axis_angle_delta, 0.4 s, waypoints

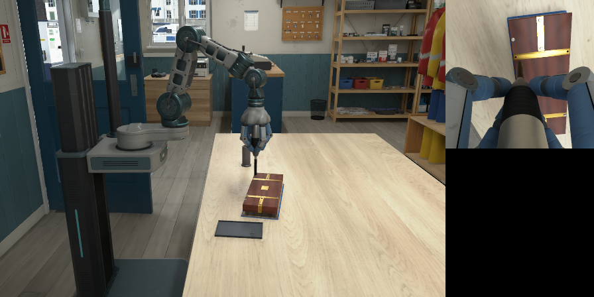R 543 -88 941, 0 -5 -100, 45 -89 4, 23, tips 0 -26 155, 28 0 156, 0 16 156, -15 0 156. Base. Camera 430 -1495 1374, -1 95 -30, 100 1 -1

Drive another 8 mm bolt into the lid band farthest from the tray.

position: -0.1 0.3 0.0; gripper: 0.8; thumb: -0.1 2.6 -1.4; index: -4.1 -0.7 -2.8; middle: -0.5 -3.1 -2.2; ring: 3.6 -0.9 -2.8
